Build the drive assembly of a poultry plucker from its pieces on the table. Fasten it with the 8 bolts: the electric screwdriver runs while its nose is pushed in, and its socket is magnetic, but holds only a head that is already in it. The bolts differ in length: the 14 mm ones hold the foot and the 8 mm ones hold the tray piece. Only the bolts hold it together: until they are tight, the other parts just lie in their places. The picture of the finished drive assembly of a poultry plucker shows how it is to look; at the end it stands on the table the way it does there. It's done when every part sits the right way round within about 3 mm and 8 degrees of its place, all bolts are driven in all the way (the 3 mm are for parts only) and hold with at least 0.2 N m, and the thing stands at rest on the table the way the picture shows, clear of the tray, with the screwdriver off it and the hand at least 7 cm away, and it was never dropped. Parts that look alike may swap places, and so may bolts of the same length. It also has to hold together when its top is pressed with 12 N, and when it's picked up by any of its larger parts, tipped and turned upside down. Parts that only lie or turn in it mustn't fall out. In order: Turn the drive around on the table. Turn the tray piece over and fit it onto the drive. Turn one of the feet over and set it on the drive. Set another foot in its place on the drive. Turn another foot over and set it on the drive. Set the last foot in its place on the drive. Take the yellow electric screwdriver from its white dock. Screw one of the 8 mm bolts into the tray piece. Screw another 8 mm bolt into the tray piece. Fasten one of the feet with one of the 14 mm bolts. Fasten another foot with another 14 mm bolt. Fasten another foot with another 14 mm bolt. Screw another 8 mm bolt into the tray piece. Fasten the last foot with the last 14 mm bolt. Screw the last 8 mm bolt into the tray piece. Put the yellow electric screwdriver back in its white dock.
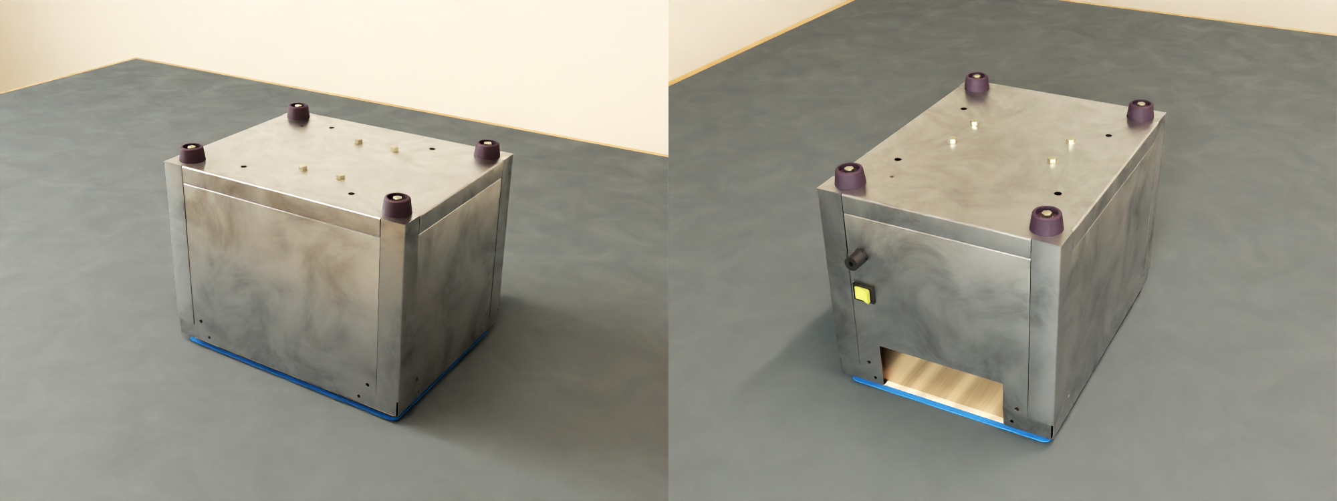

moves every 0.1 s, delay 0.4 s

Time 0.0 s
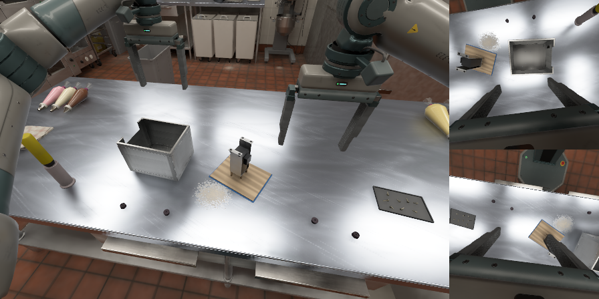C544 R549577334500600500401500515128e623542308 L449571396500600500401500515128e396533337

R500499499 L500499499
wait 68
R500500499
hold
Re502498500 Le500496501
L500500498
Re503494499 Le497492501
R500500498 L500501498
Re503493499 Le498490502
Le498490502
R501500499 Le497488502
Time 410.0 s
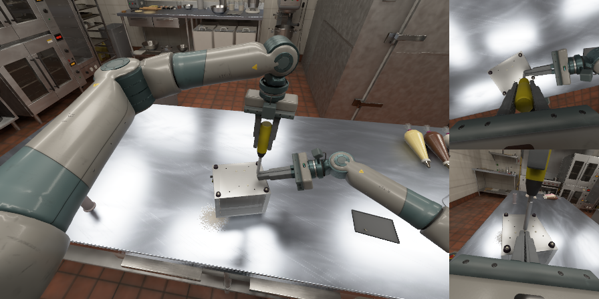C544 R528640360408538514515501599002e633606278 L527604361501600500595499468032e443548348

R499499499 L501499500500524500500
L499499501500518500500
R498500499 L498499500500504500500
L498500499500486500500
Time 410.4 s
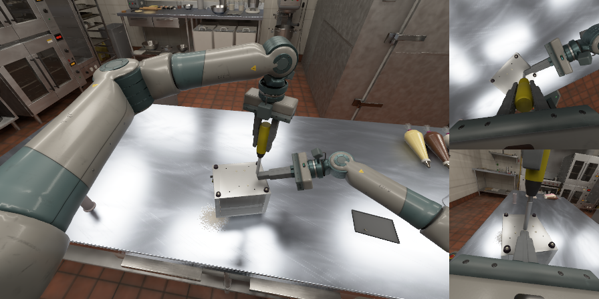C544 R528640360408538514515501599000e633606278 L527604360500600500583500445032e444548348

R499498499 L499498498500499500500
hold
hold
hold
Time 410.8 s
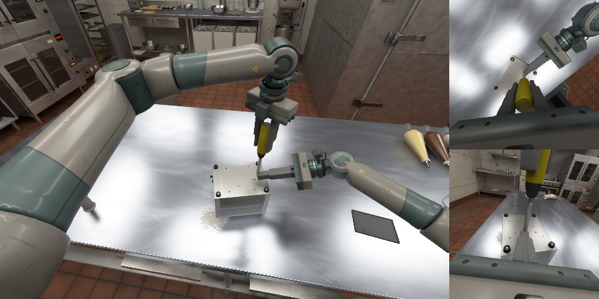C544 R528640360408538514515501599000e633606278 L527604361500600500574500432032e444548348

hold
hold
hold
hold
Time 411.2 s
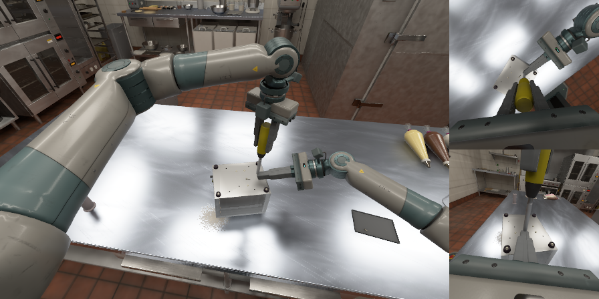C544 R528640360408538514515501599000e633606278 L527604360500600500573500432032e444548348

L499498499
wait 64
L498496499
L498494499
L495489500
L490484500500498500500
L480480502500495500500
L469478504500492500500
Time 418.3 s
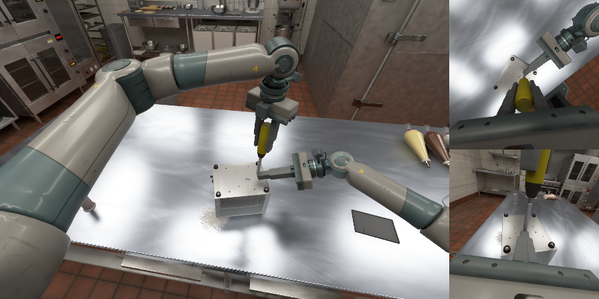C544 R528640360408538514515501599000e633606278 L527604360500600500573500432032e444548348

L456479506500489500500e461487498
L445482507500485500500e450480495
L438485508500483500500
L435486509500482500500
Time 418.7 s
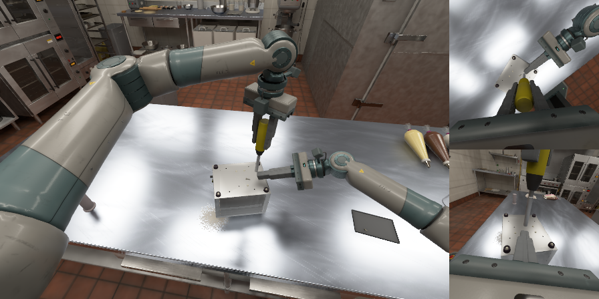C544 R528640360408537514515501599000e633606278 L524600361500600500575500434032e439545348

R499499499 L434489509500482500500
L434490510500482500500
L434491510500482500500e445497485
L433490511500482500500
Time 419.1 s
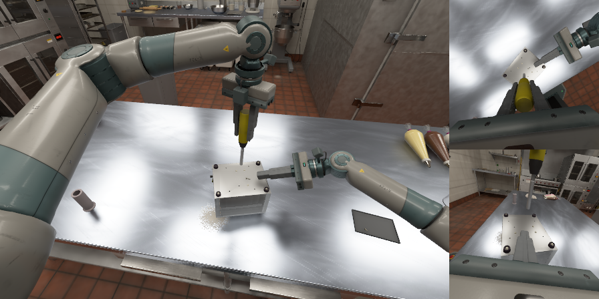C544 R528639360408538514515501599000e633606278 L507594364501600500585500447032e422539346

L437490508500483500500
L443491506500484500500
L456492504500488500500
L469493503500491501500
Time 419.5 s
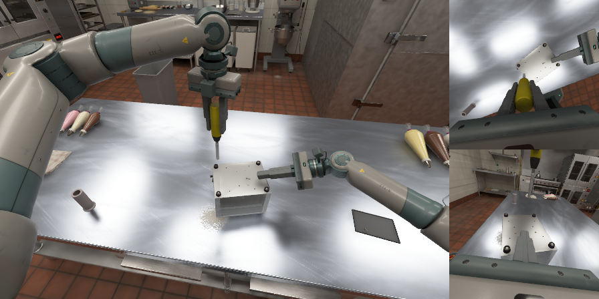C544 R528640360408538514515501599000e633606278 L486591367501600501594499466032e403539341

L482495501
hold
L497498499500499500500
hold
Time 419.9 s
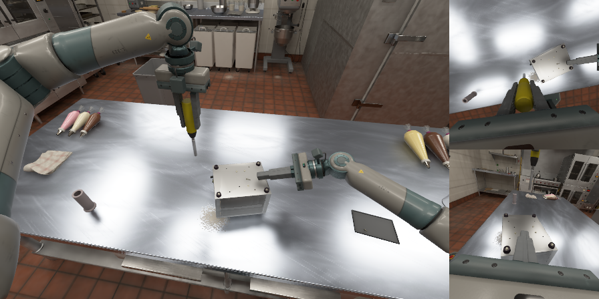C544 R528640360408538514515501599000e634606278 L469590370501600501598499482032e391539335

L499498499
hold
hold
hold
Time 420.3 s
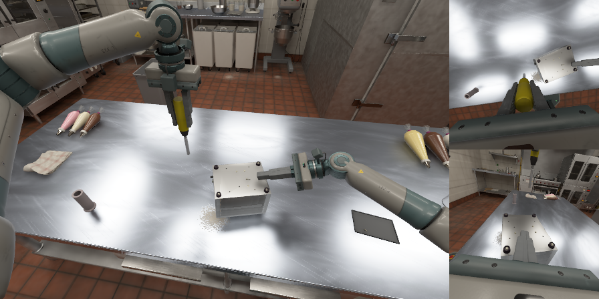C544 R528640360408538514515501599000e633606278 L465589370500600501599500485032e390539335

R502499498
R505499498
R509499497500500498500
R513498497499500495500
R514498496498500489514
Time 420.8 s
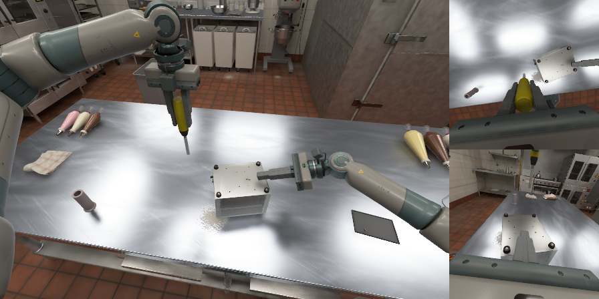C544 R528640360408538514515501599000e633606278 L465589370501600501599499485032e389539335

R510498497496501481507
R502499498495501472507
R494500500493502464500
R487500501492502459504
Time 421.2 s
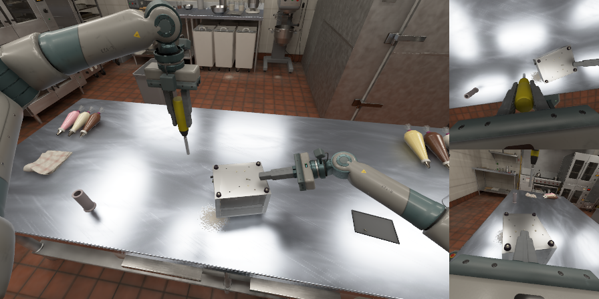C544 R531640360410541514515501599000e636603278 L465589370501600501599499485032e389539334

R485499503492503456500
R484498503492504454500
R485497503492504454500
R487496503493504456500
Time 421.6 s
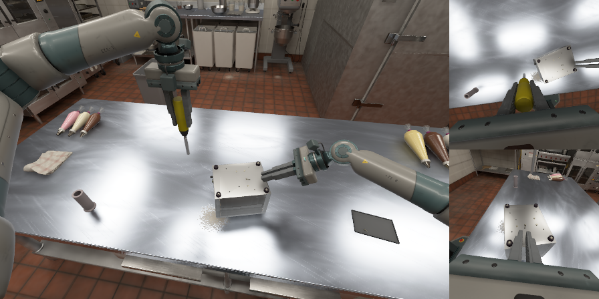C544 R531641359426567511516502599013e635586290 L465589370501600501599499485032e389539335

R489498503494503462500
R491501501495502469506
R494506500497501479500
R497508499498501487500
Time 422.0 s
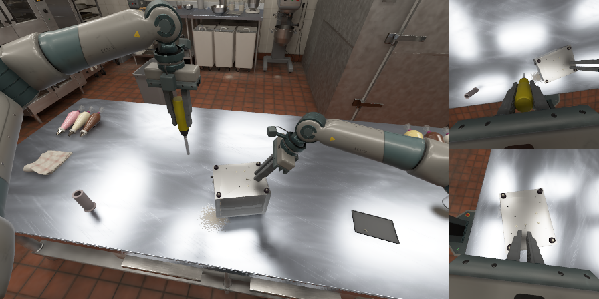C544 R526641360467594505521502598013e615569312 L465589370501600501599499485032e390539334

R499509498499500494497
R500506498
hold
hold
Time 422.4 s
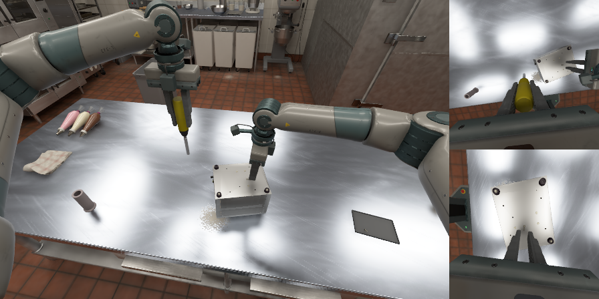C544 R523642361500600500523500597019e598562322 L465589370501600501599499485032e390539334

hold
hold
hold
hold
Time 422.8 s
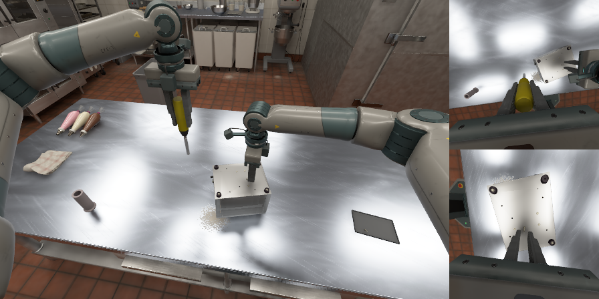C544 R523644361503600500523500597019e596563323 L465589370501600501599499485032e390539334

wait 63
R501500499500500500496
R501501498500499500500
R500503498500498500497
R500504498500497500500
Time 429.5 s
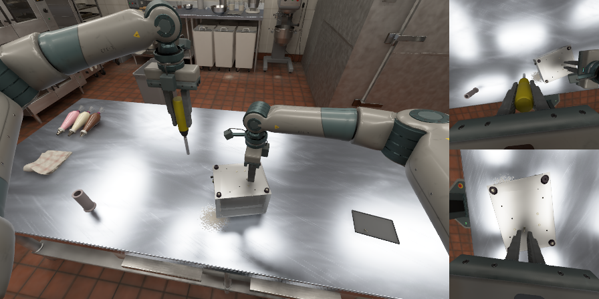C544 R523644361503600500523500597016e596563323 L465589370501600501599499485032e390539334

R500504498500497500500
R500504498
R500504498
R500503498
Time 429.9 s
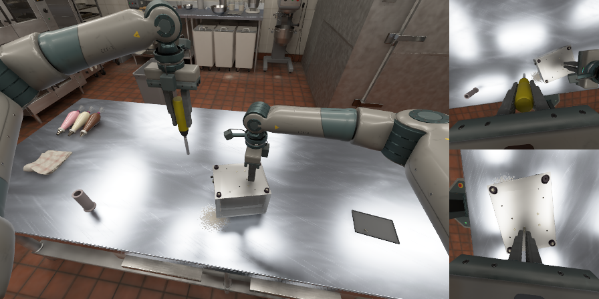C544 R523645361503600499522500598009e595564323 L465589370501600501599499485032e390539334

R501503499
R501503499
R501503499
R501502498
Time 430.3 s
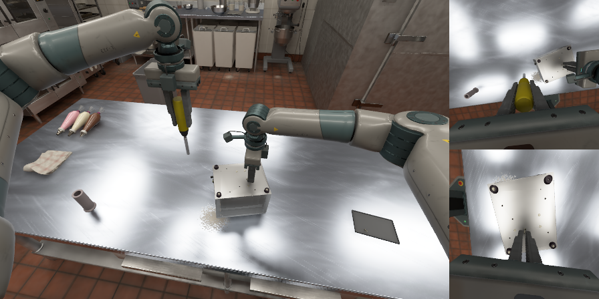C544 R522646361503600499520500598009e595565323 L465589370501600501599499485032e390539334

R501499499
hold
hold
hold
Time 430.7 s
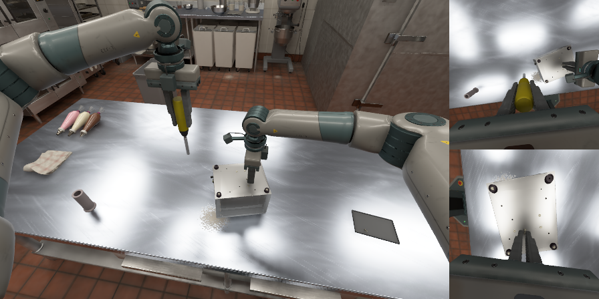C544 R522647361503600499520500598008e595565323 L465589370501600501599499485032e390539334

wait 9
R501499498500500500497
hold
hold
hold
hold
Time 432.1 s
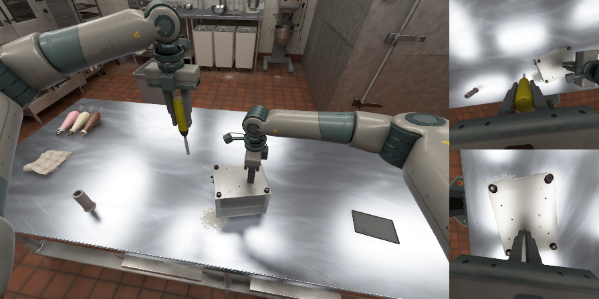C544 R522647361503600499520500598002e595565323 L465589370501600501599499485032e390539334

hold
hold
hold
hold
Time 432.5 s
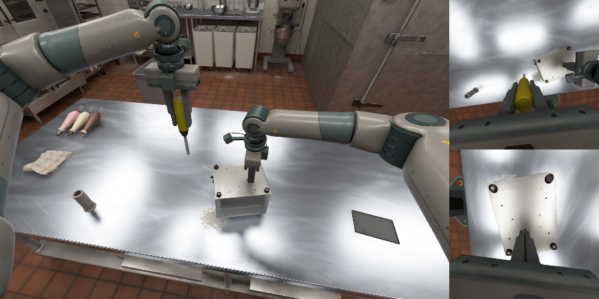C544 R523647361503600499520500598002e595565323 L465589370501600501599499485032e390539334

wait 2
R500498499501500500497
R501495499
R501491499501500501500
R501486499501500504500
R502484499501500509500
R503485499503499517500
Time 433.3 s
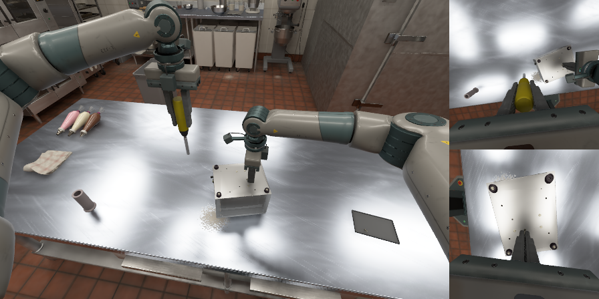C544 R522647361503600500520500598002e595565323 L465589370501600501599499485032e390539334

R505489498504499526500
R507495498506499535500
R509498498507499542500
R510500498508499546500
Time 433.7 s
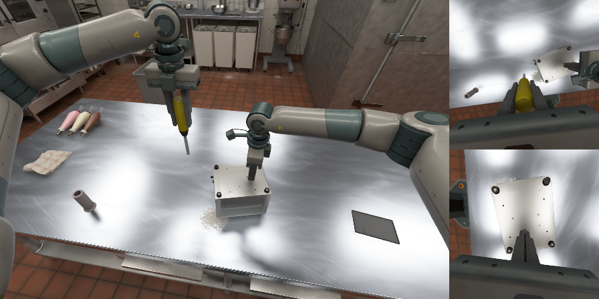C544 R523643361495600501520500598002e601564320 L465589370501600501599499485032e390539334

R511499498509499548500
R512498498509500548500
R514497499509500547500 L501498498
R515497500509501546500 L504499498
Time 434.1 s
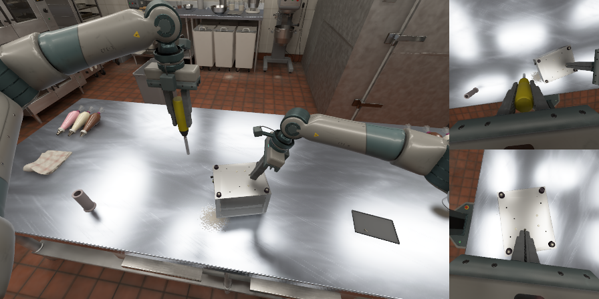C544 R524642360455589506517502598002e623577305 L465589370501600501599499485032e389539334

R514497500509501543500 L511500497
R509497501508501537500 L523501495
R502497501506501528500 L537501493
R495498502504501519500 L550501491
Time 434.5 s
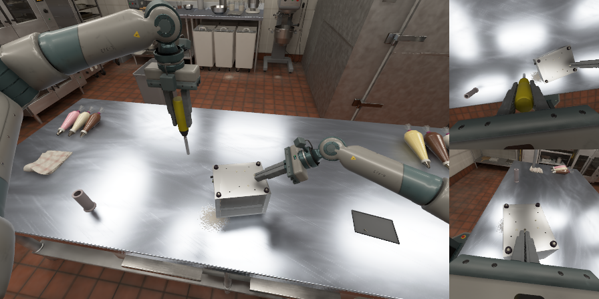C544 R528642360417554511515502599002e634598284 L466589370501600501599499485032e390539335

R491499501 L559501490
R492499500 L565501489
R494499500 L568502489
R497499499 L569503489
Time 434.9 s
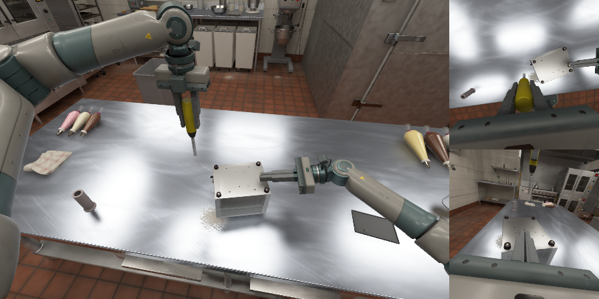C544 R530641360403522515515500599002e630615274 L476590369501600500599499485032e398539338

L568504489
L565504488500500500500
L560504488
L552505489
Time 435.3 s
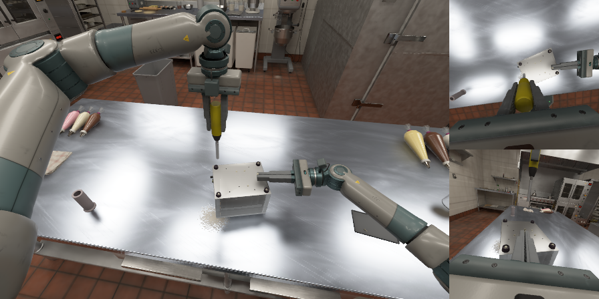C544 R528641361403518515515500599002e628618273 L497591366500600500599500485032e416538344

L542507491
L530510493
L520512495
L513512496
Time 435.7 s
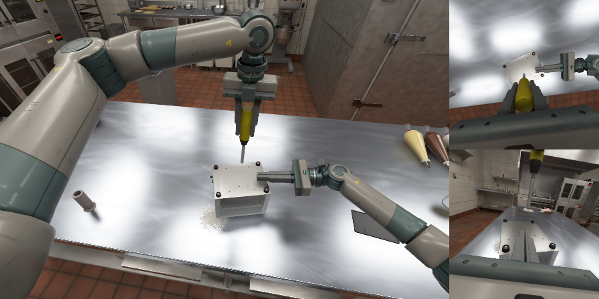C544 R527641361403518515515500599002e627618273 L517593363500600500599500485032e435538347

L508510497
L505508497
L503506498
L501504498
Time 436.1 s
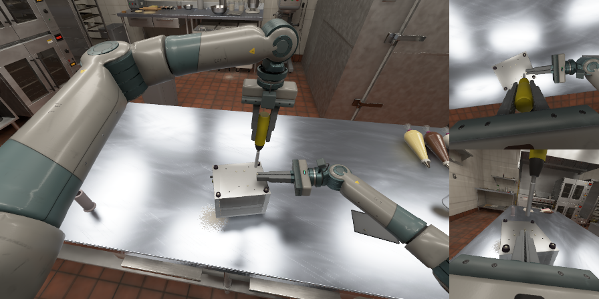C544 R527641361403518515515500599002e627618273 L526597361500600500599500485032e443540347

hold
hold
L498499499
hold
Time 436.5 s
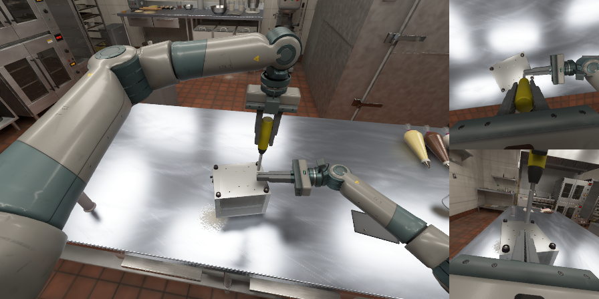C544 R527641361403518515515500599002e627618273 L528600361500600500599500485032e444542347

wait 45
L499500498
L499503498
L498506498
L498506499
L498505499
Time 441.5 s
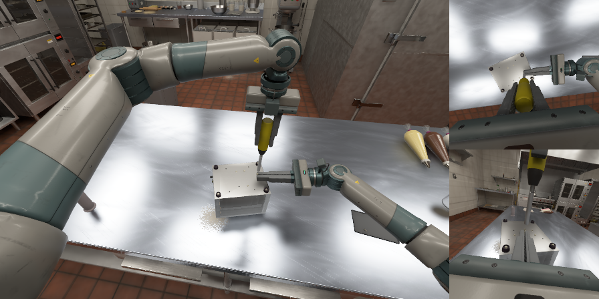C544 R527641361403518515515500599002e627618273 L528601361500600500599500485032e444542347

hold
L499501499500505500500
L499501500500512500500
L498501500500518500500
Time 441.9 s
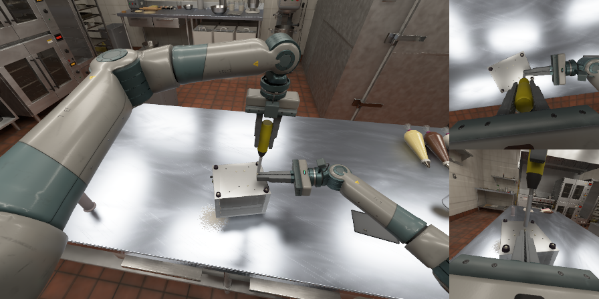C544 R527641361403518515515500599002e627618273 L528603361500600500599500485032e444544347

L497501499500522500500
L497500498500523500500
L498500496500523499500
L500501497500523499500
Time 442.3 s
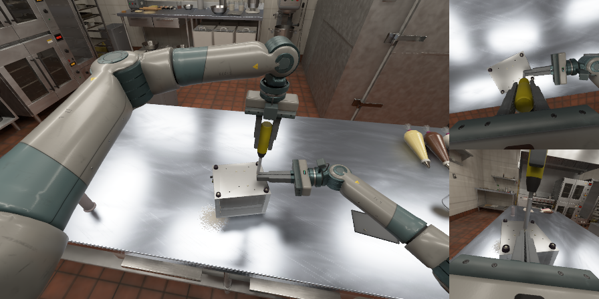C544 R527641361403518515515500599002e627618274 L528604361500600500598500478032e444545348

R499498499 L501501497500523500500
L501501499500524500500
L501500500500523500500
L499500500500513499500
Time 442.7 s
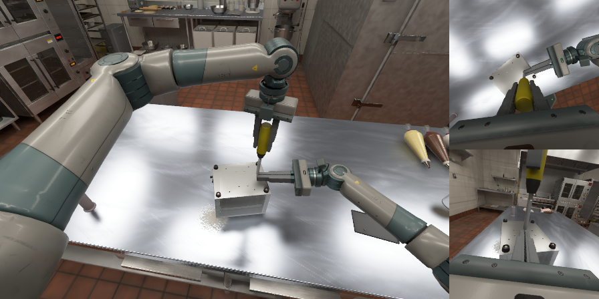C544 R527641361403518515515500599002e627618273 L527605361500600500589500454032e443545348

L498500499500498499500
L498499499500479499500
L498499499500463499500
L499500499500453499500
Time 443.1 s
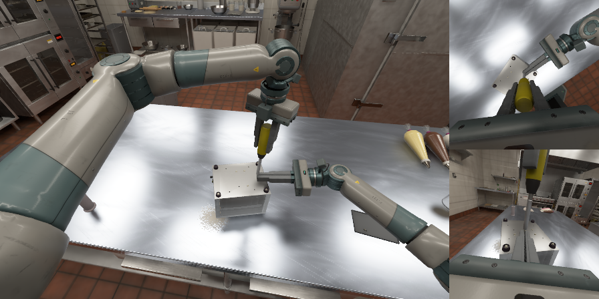C544 R527642361403518515515500599002e627618273 L528605361499600500574501433032e444545348

L499500498500449499500
L499500498501448499500
L499499498501447499500
L499499499500447499500
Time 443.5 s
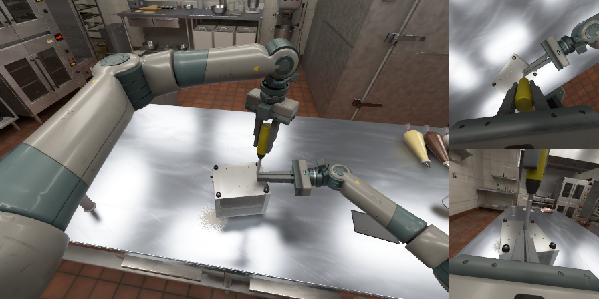C544 R527641361403518515515500599001e627618274 L528605361500600500587500451032e444545348

L499499499500448499500
L499499499500459500500
L499500499500475500500
hold
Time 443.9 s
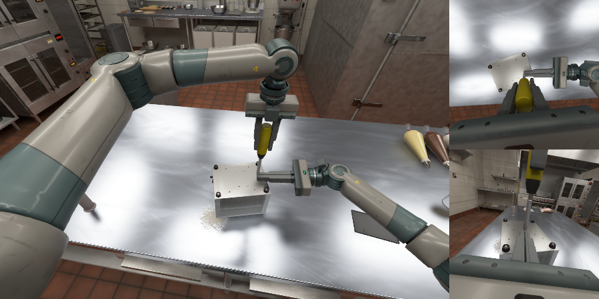C544 R527641361403518515515500599001e627618274 L527605361500600501600500508032e444544348

hold
hold
L499499499
hold
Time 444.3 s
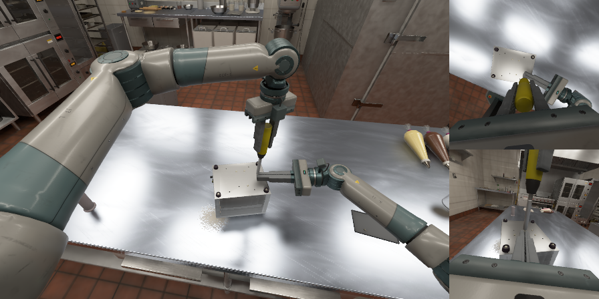C544 R527641361403518515515500599001e627618274 L528605361500600501588500548032e444544347

L499499499500508499500
L499498499500520499500
L499498499500530499500
L499498498500536499500
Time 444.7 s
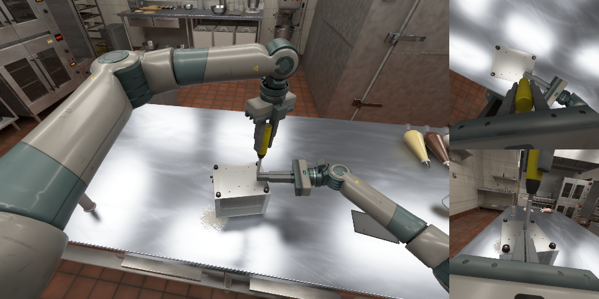C544 R527641361403518515515500599001e627618274 L528605361500600500587500550032e444544347

L499498498500538499500
L499498498500539499500
L499498499500531500500
L499498499500520500500
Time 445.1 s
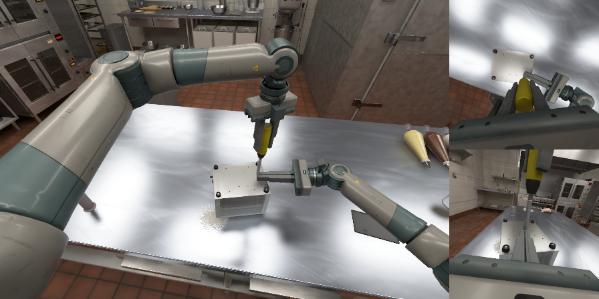C544 R527641361403518515515500599001e627618274 L528605361500600500596500529032e444544348

hold
hold
hold
hold
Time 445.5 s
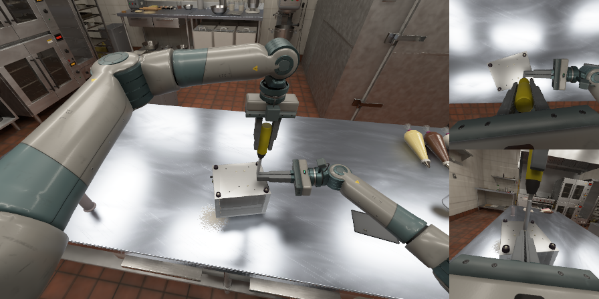C544 R527641361403518515515500599002e627618273 L528605361500600500600500490032e444545348

hold
L499498499500496499500
L498499498500489499500
L499500498500483499500
L499501498500479500500
